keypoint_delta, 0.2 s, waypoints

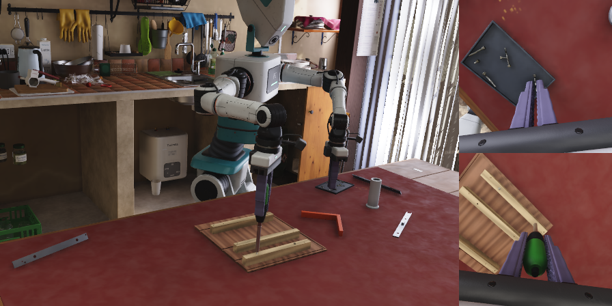R 116 534 1241, -2 100 -1, -36 -2 -93, 30. L 443 677 1845, 0 100 0, 17 0 -99, 6. Base. Camera 702, 2 29 96, 100 -5 0

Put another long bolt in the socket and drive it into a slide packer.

R502498501489500472511500528 L500500501501499494499499503 B500500500
